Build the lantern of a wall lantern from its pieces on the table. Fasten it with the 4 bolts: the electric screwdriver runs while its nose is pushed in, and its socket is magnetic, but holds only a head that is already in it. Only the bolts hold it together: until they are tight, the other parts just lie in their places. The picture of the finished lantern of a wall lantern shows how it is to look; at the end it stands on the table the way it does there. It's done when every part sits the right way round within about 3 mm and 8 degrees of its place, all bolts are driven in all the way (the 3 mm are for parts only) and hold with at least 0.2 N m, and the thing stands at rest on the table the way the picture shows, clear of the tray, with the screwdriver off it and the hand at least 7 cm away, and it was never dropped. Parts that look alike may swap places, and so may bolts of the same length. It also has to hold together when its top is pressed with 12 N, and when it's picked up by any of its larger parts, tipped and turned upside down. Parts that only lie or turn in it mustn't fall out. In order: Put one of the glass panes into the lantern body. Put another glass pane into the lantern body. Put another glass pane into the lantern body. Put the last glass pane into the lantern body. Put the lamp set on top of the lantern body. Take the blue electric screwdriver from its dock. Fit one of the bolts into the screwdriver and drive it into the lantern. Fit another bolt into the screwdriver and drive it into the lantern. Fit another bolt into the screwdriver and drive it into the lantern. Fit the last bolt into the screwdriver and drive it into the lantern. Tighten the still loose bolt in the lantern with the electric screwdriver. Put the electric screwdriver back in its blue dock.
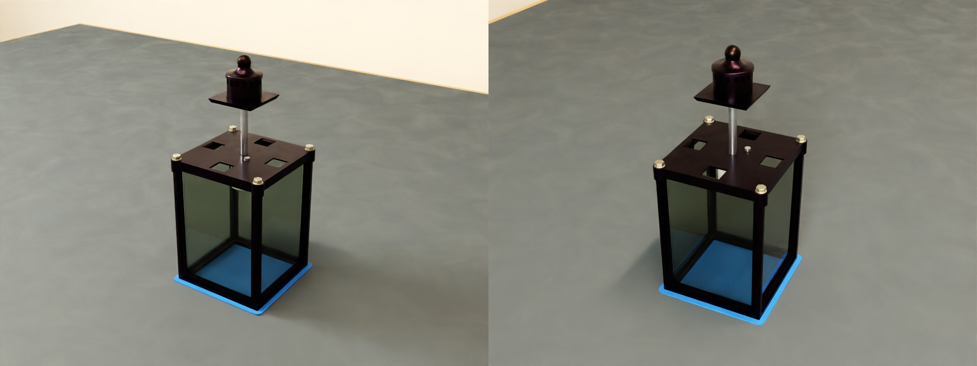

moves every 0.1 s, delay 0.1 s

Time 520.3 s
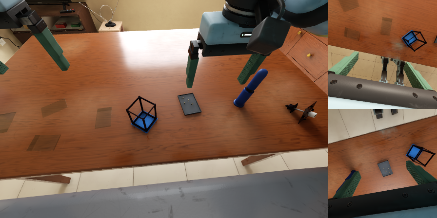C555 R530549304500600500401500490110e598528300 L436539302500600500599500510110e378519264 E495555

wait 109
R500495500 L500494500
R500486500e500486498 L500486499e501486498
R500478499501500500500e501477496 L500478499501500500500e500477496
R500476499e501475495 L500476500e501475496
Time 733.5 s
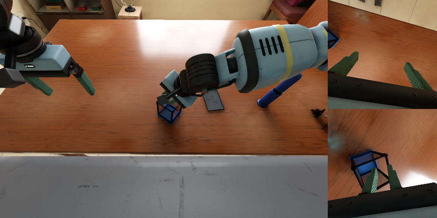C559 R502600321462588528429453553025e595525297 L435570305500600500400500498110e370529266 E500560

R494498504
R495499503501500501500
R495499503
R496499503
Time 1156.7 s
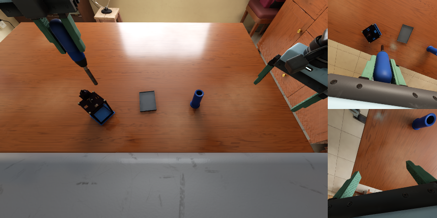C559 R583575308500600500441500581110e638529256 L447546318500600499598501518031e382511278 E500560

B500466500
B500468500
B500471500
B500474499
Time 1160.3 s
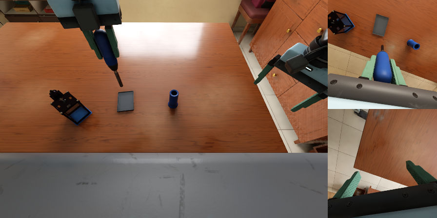C559 R583575308500600500441500581110e640528256 L467554323499600499598501518031e399511289 E500560

L547517510
L547517511
L546517512e544505513
L545518511
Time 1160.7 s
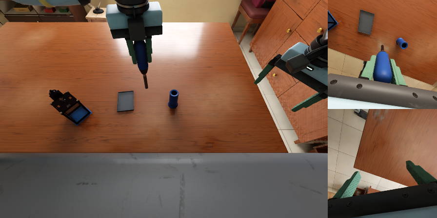C559 R583575308500600500441500581110e640528256 L485560327499600499598501518031e417514298 E500560

L543517511
L539517510
L530511508
L521508506
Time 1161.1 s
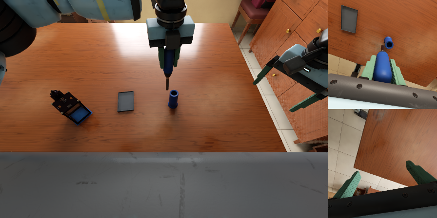C559 R583576308500600500441500581110e640529257 L506570333499600499598501518031e436519302 E500560

L511504503
L503501501
hold
hold
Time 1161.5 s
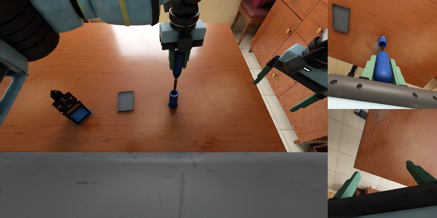C559 R583576308500600500441500581110e640529257 L512573334499600499598501518031e442521302 E500560

hold
hold
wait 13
L500501500
L500506499e500500500
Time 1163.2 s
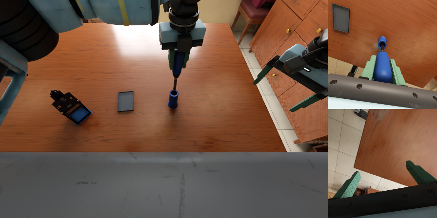C559 R583576308500600500441500581110e640529257 L512573334499600499598501518031e442521302 E500560

Re500502500 L500512499
L500514500
L500516500
L500514500
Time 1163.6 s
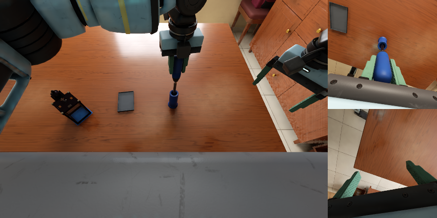C559 R583576308500600500441500581110e640530257 L512578334499600499598501518031e442523303 E500560

L500515499
L500516499
L500519499e500507501
L500523499
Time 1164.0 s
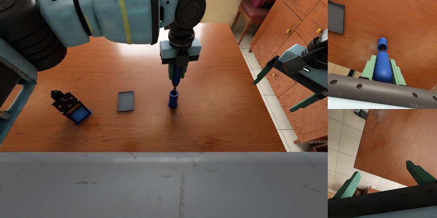C559 R583576308500600500441500581110e640529257 L512586334499600499598501518031e442527303 E500560

L501523500
L500520500
L500514500
L500507499
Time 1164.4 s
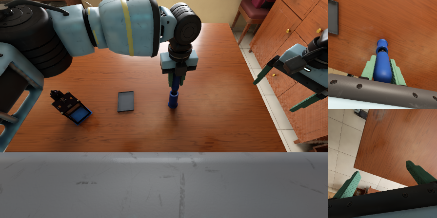C559 R583576308500600500441500581110e640529257 L512595334499600499598501518031e442531303 E500560

hold
hold
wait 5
L500500500
L500502500
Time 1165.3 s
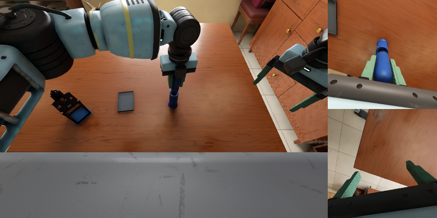C559 R583576308500600500441500581110e640529257 L512596334499600499598501518031e442532303 E500560

L500504500
L500504500
L500503500
L500503500
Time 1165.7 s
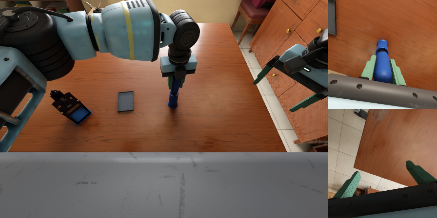C559 R583576308500600500441500581110e640529257 L512598334499600499598501518031e442533303 E500560

L500503500
L500503500
L500503500
L500504500
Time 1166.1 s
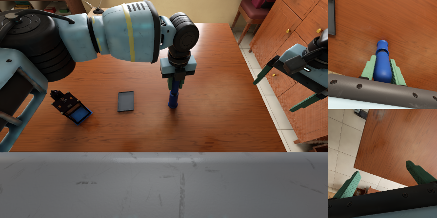C559 R583576308500600500441500581110e640529257 L512599334499600499598501518031e442534303 E500560

L500499500
hold
hold
hold
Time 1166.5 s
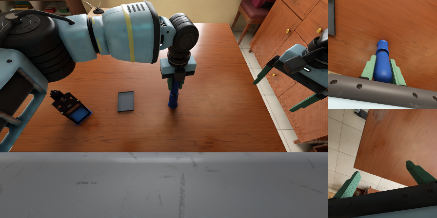C559 R583576308500600500441500581110e640529257 L511599334499600499598501518031e442534303 E500560

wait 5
L500500500500500500521
hold
hold
hold
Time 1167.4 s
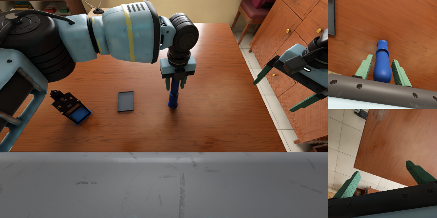C559 R583576308500600500441500581110e640529257 L511599334499600499598501518052e442534303 E500560

L500499500500500500507
L501493500
L501485500500500500515
L500476499
